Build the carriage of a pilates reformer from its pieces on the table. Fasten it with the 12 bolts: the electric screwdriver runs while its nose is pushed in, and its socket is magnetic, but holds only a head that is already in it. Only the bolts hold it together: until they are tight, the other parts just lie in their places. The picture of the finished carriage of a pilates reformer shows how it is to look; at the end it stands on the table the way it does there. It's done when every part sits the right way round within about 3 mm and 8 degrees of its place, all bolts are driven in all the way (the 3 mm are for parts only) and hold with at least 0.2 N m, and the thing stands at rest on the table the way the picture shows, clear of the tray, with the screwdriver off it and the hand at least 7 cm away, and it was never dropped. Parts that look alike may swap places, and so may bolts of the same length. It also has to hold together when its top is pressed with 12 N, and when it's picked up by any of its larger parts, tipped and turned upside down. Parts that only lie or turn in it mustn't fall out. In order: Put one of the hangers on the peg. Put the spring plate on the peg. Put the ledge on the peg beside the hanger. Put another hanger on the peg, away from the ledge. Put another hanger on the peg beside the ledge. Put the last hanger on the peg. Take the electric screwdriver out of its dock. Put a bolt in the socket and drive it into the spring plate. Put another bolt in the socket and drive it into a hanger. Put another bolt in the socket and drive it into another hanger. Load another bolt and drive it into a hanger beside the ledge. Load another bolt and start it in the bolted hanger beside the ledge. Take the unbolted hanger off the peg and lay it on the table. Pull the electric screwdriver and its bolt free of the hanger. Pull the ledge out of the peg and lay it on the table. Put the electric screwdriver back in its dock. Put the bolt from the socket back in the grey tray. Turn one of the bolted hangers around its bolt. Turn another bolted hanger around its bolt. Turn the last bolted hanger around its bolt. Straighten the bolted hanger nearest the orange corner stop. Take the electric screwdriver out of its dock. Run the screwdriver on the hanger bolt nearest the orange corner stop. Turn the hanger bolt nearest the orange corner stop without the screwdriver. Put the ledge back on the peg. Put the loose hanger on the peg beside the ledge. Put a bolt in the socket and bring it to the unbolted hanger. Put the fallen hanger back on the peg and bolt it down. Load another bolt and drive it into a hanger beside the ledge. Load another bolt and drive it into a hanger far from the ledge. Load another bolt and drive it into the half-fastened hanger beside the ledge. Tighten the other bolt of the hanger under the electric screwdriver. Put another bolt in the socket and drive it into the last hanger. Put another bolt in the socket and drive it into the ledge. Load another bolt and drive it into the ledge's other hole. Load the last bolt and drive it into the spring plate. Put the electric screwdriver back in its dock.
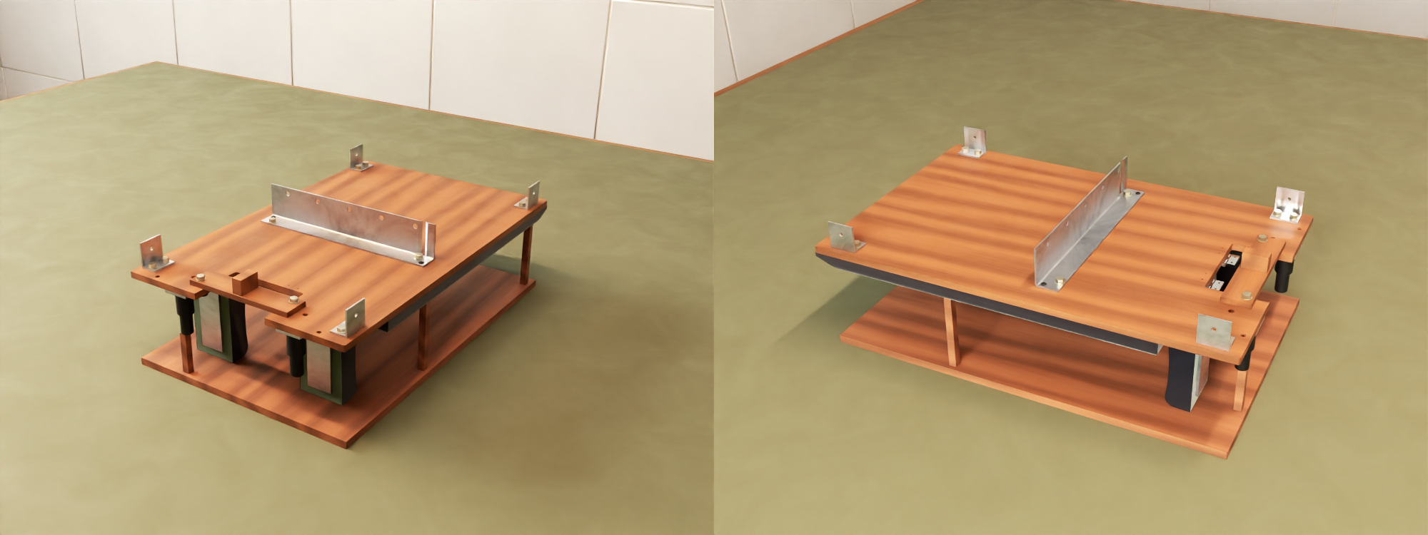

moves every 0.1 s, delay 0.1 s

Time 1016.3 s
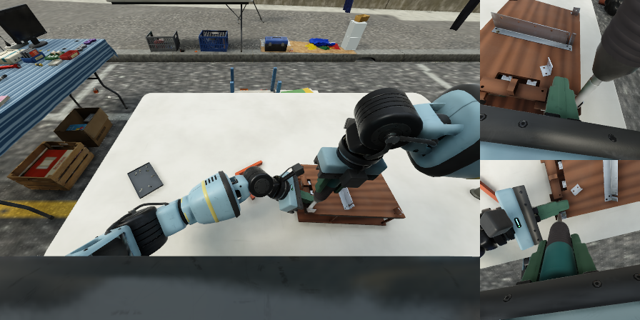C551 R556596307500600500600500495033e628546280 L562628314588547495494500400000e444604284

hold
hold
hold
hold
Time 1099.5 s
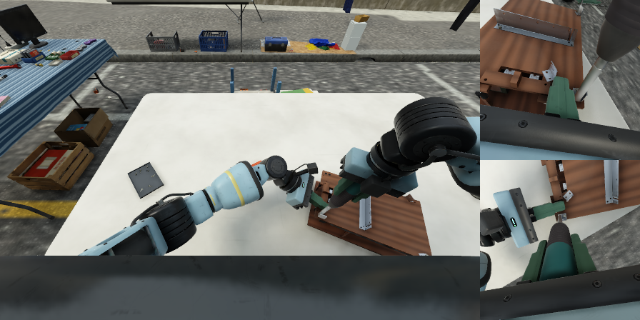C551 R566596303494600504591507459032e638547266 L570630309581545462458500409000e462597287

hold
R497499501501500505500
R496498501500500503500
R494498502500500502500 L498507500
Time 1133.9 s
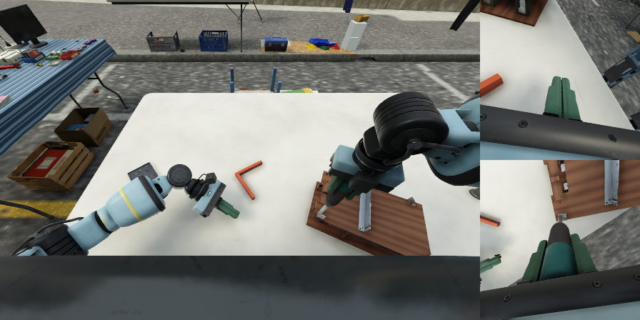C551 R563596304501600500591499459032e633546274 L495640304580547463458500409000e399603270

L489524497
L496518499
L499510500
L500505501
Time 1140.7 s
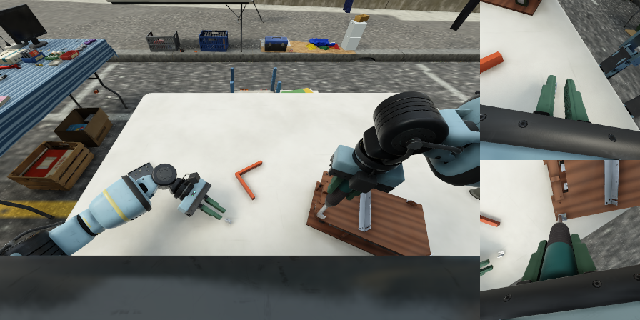C551 R563596304501600500591499459032e633546274 L487638307580547463458500409014e394601269

hold
hold
hold
hold
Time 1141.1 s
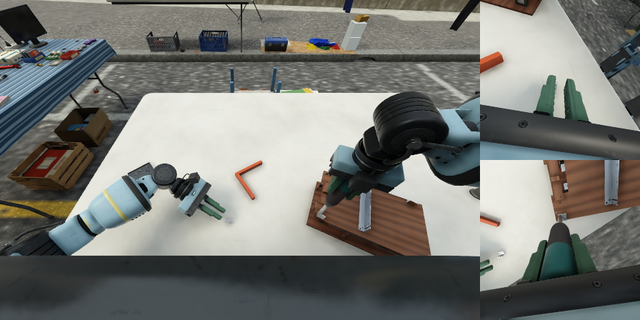C551 R563596304501600500591500459032e633546274 L487638307580547463458500409014e394601269

hold
hold
hold
hold
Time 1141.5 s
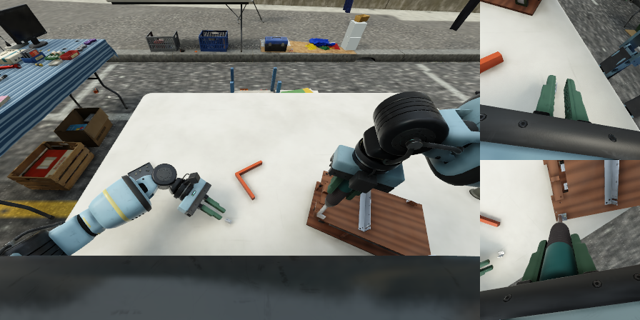C551 R563596304501600500591500459032e633546274 L487638307580547463458500409014e394601269

hold
hold
hold
hold
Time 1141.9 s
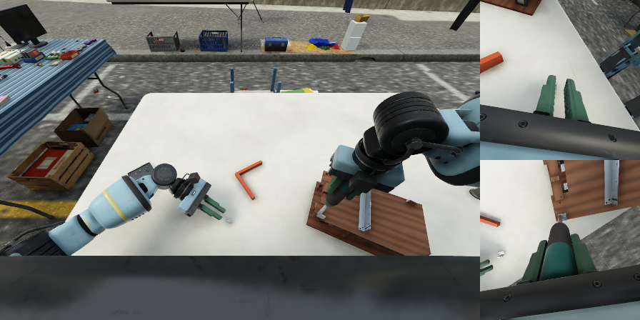C551 R563596304501600500591499459032e633546274 L487638307580547463458500409014e394601269

hold
hold
hold
hold
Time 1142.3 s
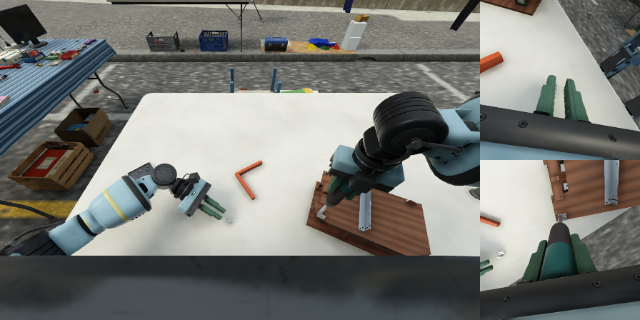C551 R563596304501600500591499459032e633546274 L487638307580547463458500409014e394601269

hold
hold
hold
hold
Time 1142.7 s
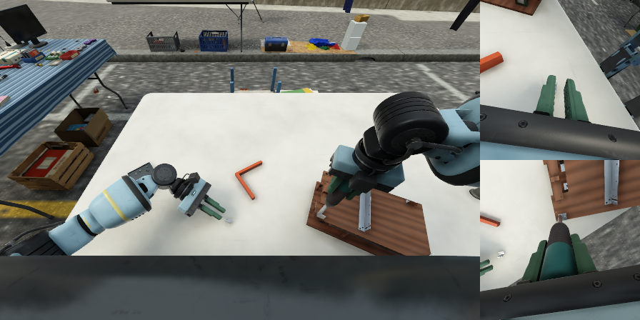C551 R563596304501600500591500459032e633546274 L487638307580547463458500409014e394601269

hold
hold
hold
hold
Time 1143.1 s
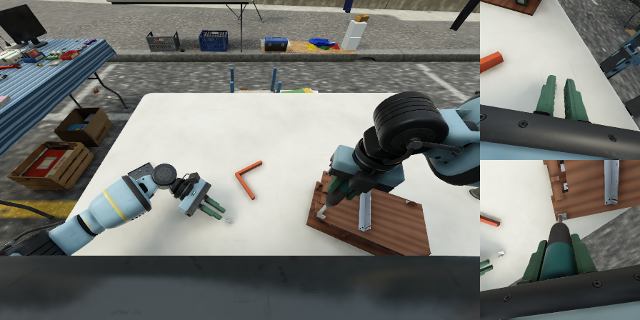C551 R563596304501600500591499459032e633546274 L487638307580547463458500409014e394601269

hold
hold
hold
hold
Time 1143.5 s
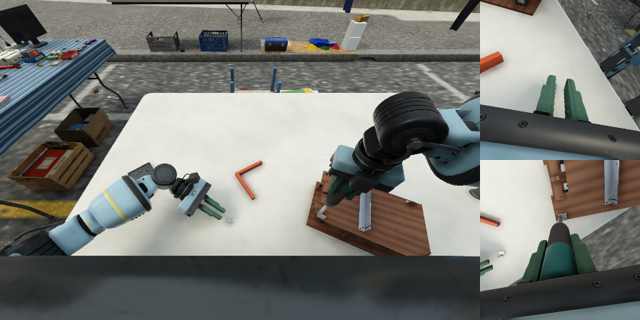C551 R563596304501600500591499459032e633546274 L487638307580547463458500409014e394601269

hold
hold
hold
hold
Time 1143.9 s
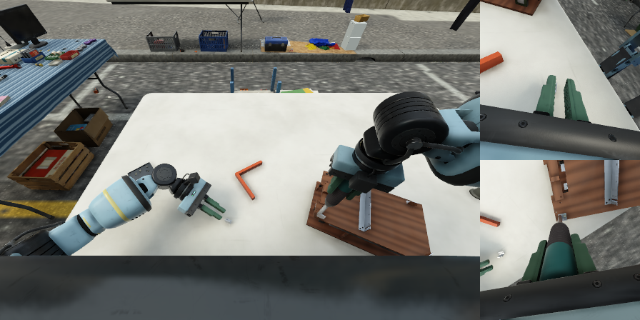C551 R563596304501600500591499459032e633546274 L487638307580547463458500409014e394601269

hold
hold
hold
hold
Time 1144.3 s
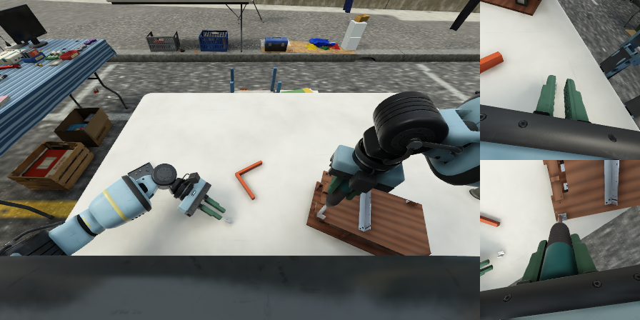C551 R563596304501600500591499459032e633546274 L487638307580547463458500409014e394601269

hold
hold
hold
hold
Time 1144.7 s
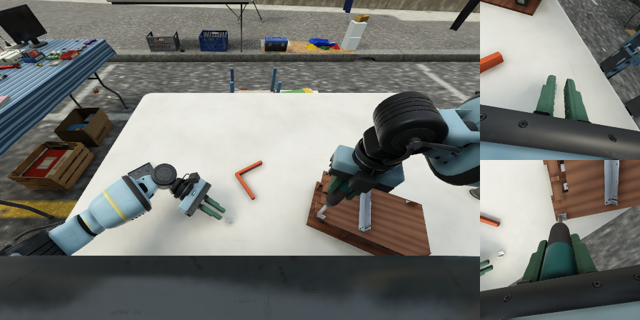C551 R563596304501600500591499459032e633546274 L487638307580547463458500409014e394601269

hold
hold
hold
hold
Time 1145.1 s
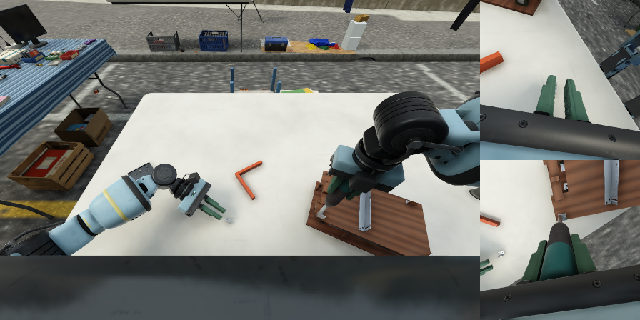C551 R563596304501600500591499459032e633546274 L487638307580547463458500409014e394601269

hold
hold
hold
hold
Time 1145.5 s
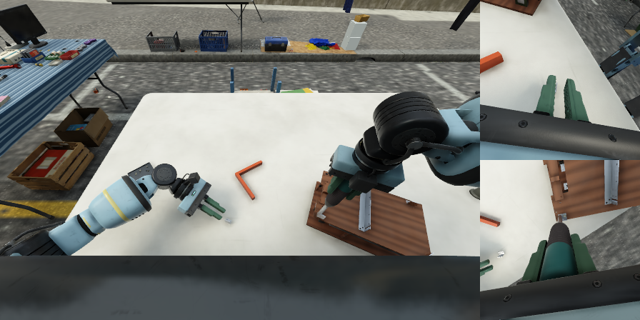C551 R563596304501600500591499459032e633546274 L487638307580547463458500409014e394601269

hold
hold
hold
hold
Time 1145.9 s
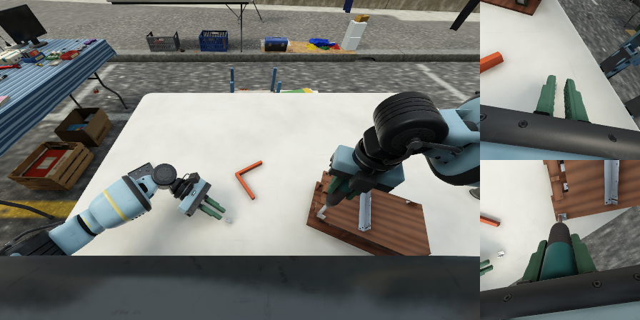C551 R563596304501600500591500459032e633546274 L487638307580547463458500409014e394601269

hold
hold
hold
hold
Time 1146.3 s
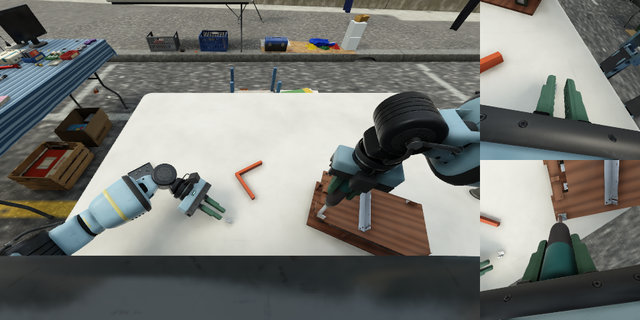C551 R563596304501600500591499459032e633546274 L487638307580547463458500409014e394601269

hold
hold
hold
hold
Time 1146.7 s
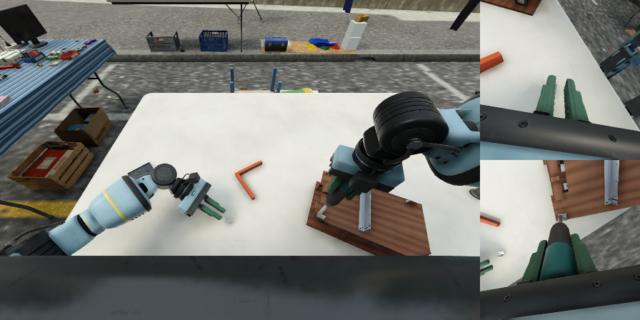C551 R563596304501600500591499459032e633546274 L487638307580547463458500409014e394601269

hold
hold
L501499500500499500486
L504498501
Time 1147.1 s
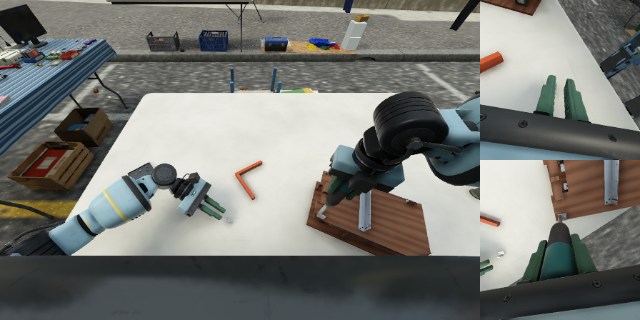C551 R563596304501600500591499459032e633546274 L488638307580547463458500409014e394601269

L510497503501500500500
L518496505
L525494507
L533491508
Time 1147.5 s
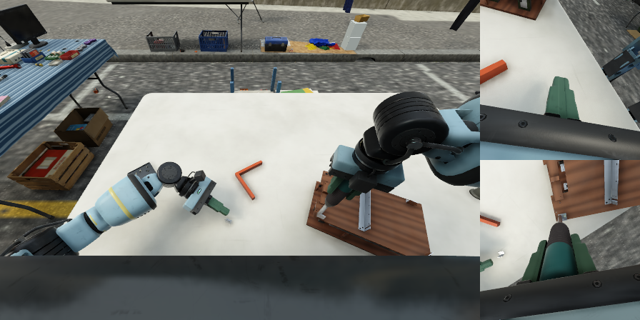C551 R563596304501600500591500459032e633546274 L495636309580547463458500409000e399602272

L538489510
L540488510
L541488510
L542489510
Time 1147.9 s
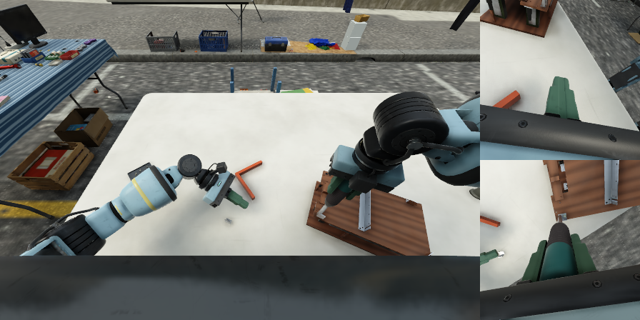C551 R563596304501600500591500459032e633546274 L512631313580547463458500409000e412602280

L542489510e533495519
L542488511
L542489510
L543489509
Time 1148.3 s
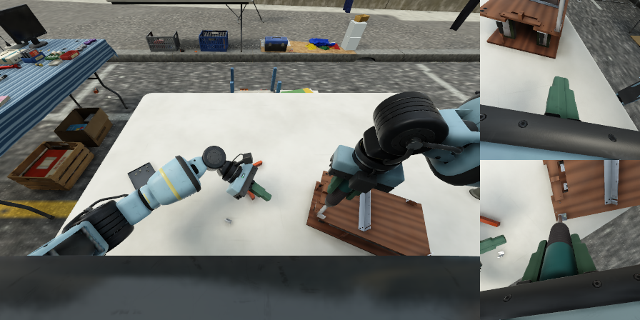C551 R563596304501600500591499459032e633546274 L530626317580547463458500409000e427600288

L543491505
L544494500
L544497494
L542499488
